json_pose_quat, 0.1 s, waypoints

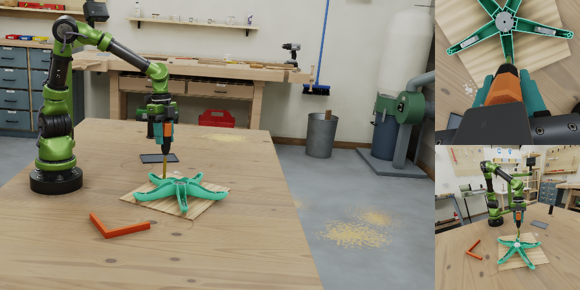R 357 32 180, 13 -10 -99, -64 -77 0, 36. Camera 527 -1404 626, 1 95 -30, 100 2 7
{"arm": {"position": [0.357, 0.032, 0.180], "rotation": [0.027, 0.938, -0.338, 0.077], "gripper": 0.036}}

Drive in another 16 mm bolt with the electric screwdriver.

{"arm": {"position": [0.356, 0.032, 0.175], "rotation": [0.026, 0.938, -0.338, 0.072], "gripper": 0.026}}
